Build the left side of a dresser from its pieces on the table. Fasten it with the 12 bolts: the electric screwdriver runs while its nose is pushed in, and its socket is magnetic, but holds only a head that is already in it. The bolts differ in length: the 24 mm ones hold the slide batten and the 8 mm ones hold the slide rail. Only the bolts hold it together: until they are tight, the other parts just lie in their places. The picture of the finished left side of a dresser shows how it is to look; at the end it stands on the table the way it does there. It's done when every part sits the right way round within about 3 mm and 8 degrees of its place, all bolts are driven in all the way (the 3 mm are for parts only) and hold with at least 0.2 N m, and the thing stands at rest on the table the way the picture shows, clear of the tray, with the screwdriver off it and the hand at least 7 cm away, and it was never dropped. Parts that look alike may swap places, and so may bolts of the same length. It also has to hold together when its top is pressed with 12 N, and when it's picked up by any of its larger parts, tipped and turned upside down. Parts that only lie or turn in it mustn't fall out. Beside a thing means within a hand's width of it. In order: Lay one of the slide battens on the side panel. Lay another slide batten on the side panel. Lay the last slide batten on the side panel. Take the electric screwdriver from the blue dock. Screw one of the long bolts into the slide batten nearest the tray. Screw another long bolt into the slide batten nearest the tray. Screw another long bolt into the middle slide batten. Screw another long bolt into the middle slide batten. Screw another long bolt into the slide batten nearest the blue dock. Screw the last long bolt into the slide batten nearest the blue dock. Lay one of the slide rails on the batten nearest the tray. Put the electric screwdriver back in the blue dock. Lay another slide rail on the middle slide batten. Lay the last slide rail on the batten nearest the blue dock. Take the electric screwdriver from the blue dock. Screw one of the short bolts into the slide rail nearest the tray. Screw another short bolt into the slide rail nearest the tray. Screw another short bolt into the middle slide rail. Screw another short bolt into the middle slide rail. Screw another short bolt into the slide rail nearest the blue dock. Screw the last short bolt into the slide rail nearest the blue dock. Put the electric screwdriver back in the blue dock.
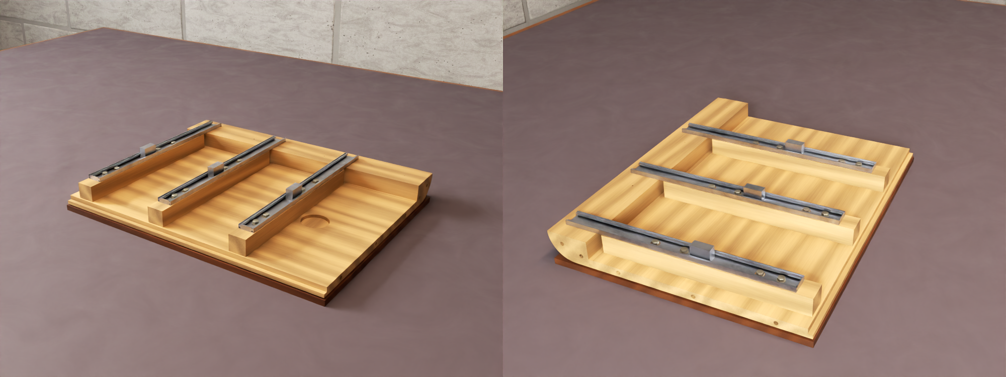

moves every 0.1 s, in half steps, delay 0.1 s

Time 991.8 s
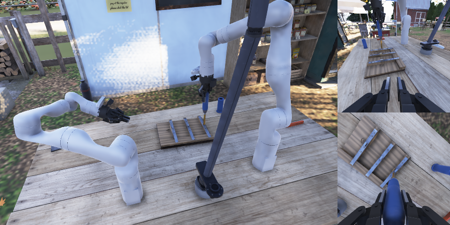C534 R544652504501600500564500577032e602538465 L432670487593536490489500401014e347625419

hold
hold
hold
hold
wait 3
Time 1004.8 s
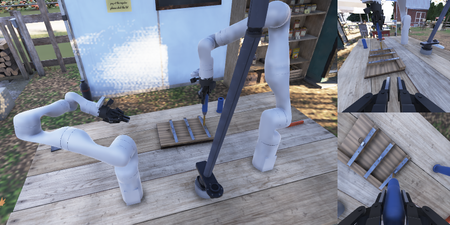C534 R544656505501600500564499577032e601539467 L432670487593536490489500401014e347625419

hold
R502510501
hold
R501510498
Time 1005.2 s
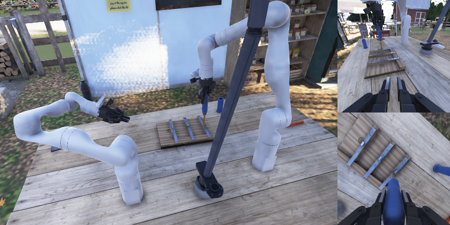C534 R544656505501600499564500577032e601539468 L432670487593536490489500401014e347625419

R501510498
hold
hold
hold
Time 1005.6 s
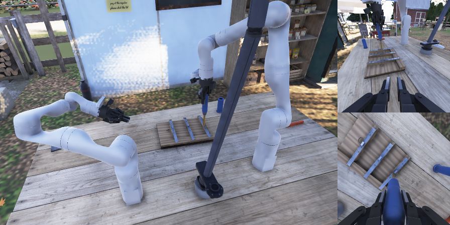C534 R544656505501600500564499577032e601539467 L432670487593536490489500401014e347625419

hold
hold
hold
hold
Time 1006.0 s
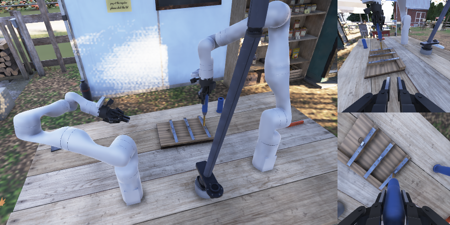C534 R544656505501600500564499577032e601539467 L432670487593536490489500401014e347625419

hold
R502510501
hold
hold
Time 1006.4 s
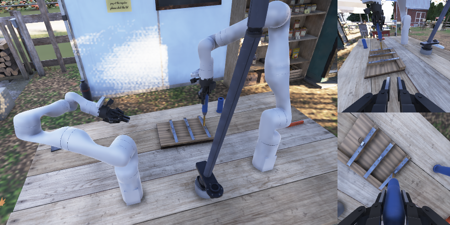C534 R544656505501600500564500577032e601539467 L432670487593536490489500401014e347625419

hold
hold
hold
hold
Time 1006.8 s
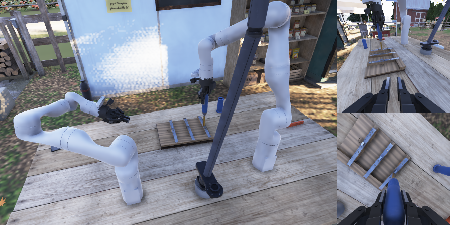C534 R544656505501600500564500577032e601539467 L432670487593536490489500401014e347625419

hold
hold
hold
hold
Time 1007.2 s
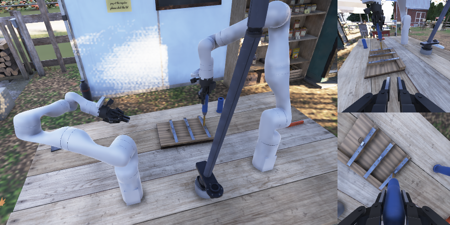C534 R544656505501600500564500577032e601539467 L432670487593536490489500401014e347625419

hold
hold
hold
hold
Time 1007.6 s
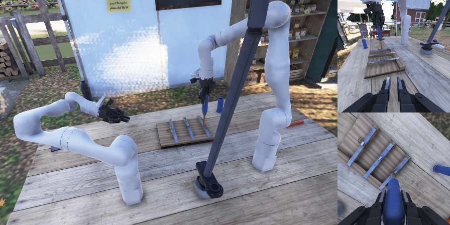C534 R544656505501600500564500577032e601539467 L432670487593536490489500401014e347625419

hold
hold
hold
hold
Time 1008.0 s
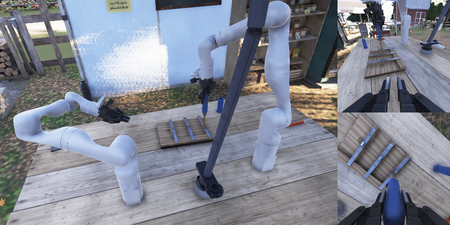C534 R544656505501600500564500577032e601539467 L432670487593536490489500401014e347625419

hold
hold
hold
hold
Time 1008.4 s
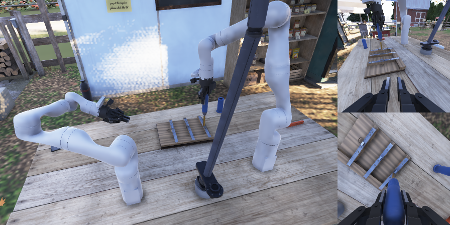C534 R544656505501600500564500577032e601539467 L432670487593536490489500401014e347625419

hold
hold
hold
hold
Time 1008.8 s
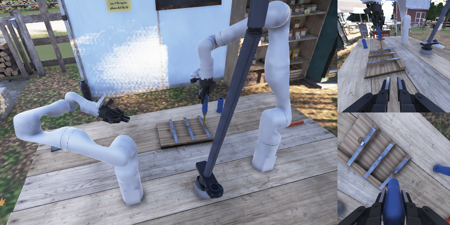C534 R544656505501600500564500577032e601539467 L432670487593536490489500401014e347625419

hold
hold
hold
hold
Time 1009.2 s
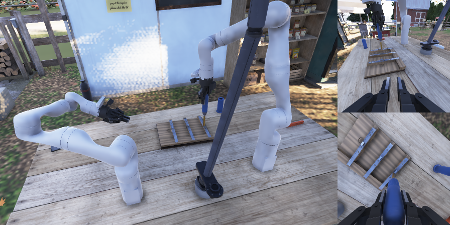C534 R544656505501600500564500577032e601539467 L432670487593536490489500401014e347625419

hold
hold
hold
R500506500
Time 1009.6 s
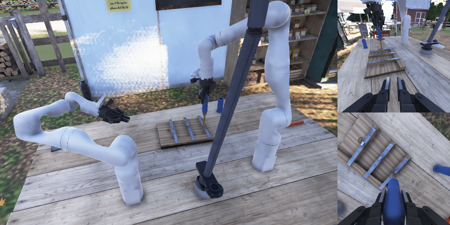C534 R544656505501600500564500577032e601539467 L432670487593536490489500401014e347625419

R500494500
R501476498
R501452498
R500430500
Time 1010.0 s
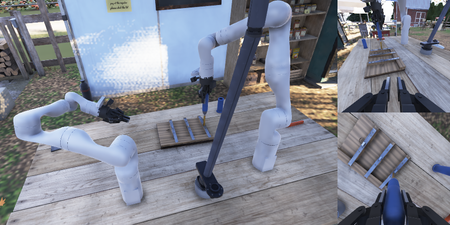C534 R544651505501600500564500577032e602538465 L432670487593536490489500401014e347625419

R499436502
R501458503
R499478502
hold
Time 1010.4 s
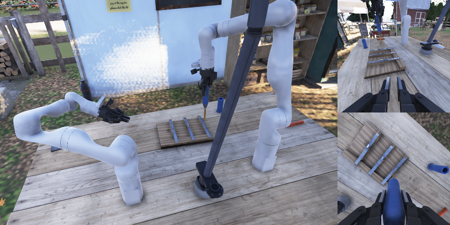C534 R544641505501600500564500577032e603537461 L432670487593536490489500401014e347625419

hold
hold
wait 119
R505494506
R510490514
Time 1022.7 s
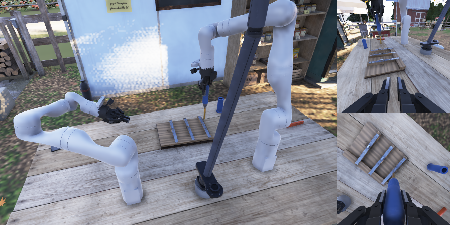C534 R544641505501600500564500577032e603537461 L432670487593536490489500401014e347625419

R521482532
R531472549
R543466564
R551464573
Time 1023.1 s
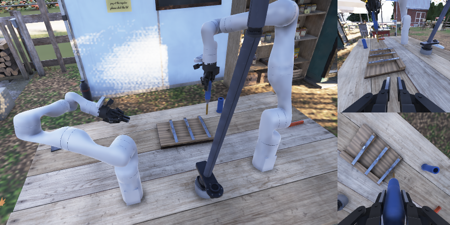C534 R551636515501600500564500577032e605537463 L432670487593536490489500401014e347625419

R554464576e520510529
R554466576
R554472576
R554476576
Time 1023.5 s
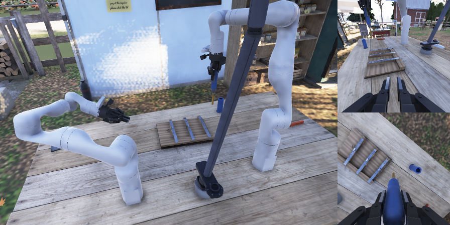C534 R562629531501600499564500577032e609539470 L432670487593536490489500401014e347625419

R555482578
R551484577
R551492573
R548502568
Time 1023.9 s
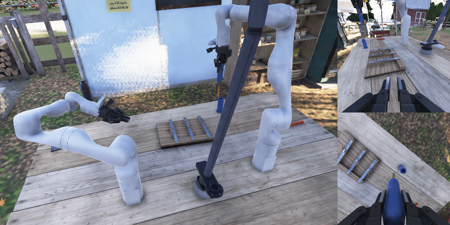C534 R574626548501600499564500577032e612544480 L432670487593536490489500401014e347625419

R537524549
R521544527
R507546511
R504534501
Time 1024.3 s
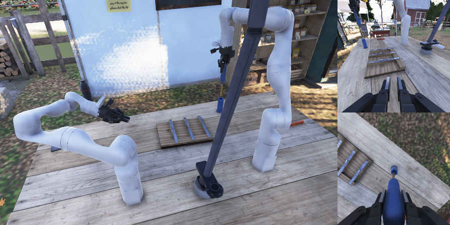C534 R579634555501600499564500577032e613547486 L432670487593536490489500401014e347625419

R501518498
hold
hold
hold
hold
